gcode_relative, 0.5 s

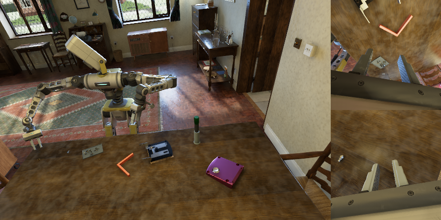R 453 -462 105, 55 40 -74, 68 -72 11, 28. L 395 293 281, 25 -34 -91, 89 -28 35, 55. Base. Camera 1303 649 987, -81 -14 -57, -9 99 -11

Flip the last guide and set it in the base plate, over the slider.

T1 G91 G1 X13.6 Y-33.1 Z-58.2 A6.7 B2.1 C-12.0 S28.2
